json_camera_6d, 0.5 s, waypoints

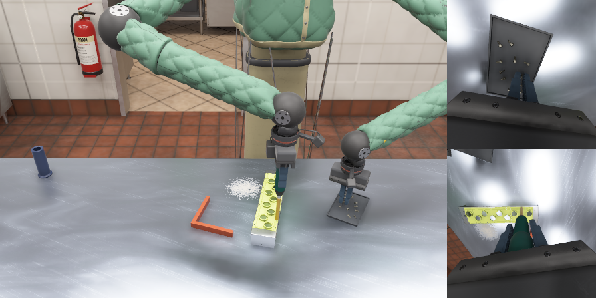R 157 79 1088, 1 83 56, -2 56 -83, 34. L 388 162 1295, 0 83 56, -87 -27 40, 7. Base. Camera 877, 0 -83 -56
{"right": {"position": [0.157, 0.079, 1.088], "rotation": [1.000, -0.002, -0.019, -0.015, 0.558, -0.829], "gripper": 0.034}, "left": {"position": [0.388, 0.162, 1.295], "rotation": [-0.486, 0.493, -0.721, -0.874, -0.273, 0.402], "gripper": 0.007}, "base": [0.000, 0.000, 0.000]}

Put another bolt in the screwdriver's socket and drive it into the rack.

{"right": {"position": [0.159, 0.079, 1.088], "rotation": [1.000, 0.001, -0.017, -0.015, 0.559, -0.829], "gripper": 0.000}, "left": {"position": [0.388, 0.161, 1.294], "rotation": [-0.486, 0.492, -0.722, -0.874, -0.272, 0.403], "gripper": 0.014}, "base": [0.000, 0.000, 0.000]}
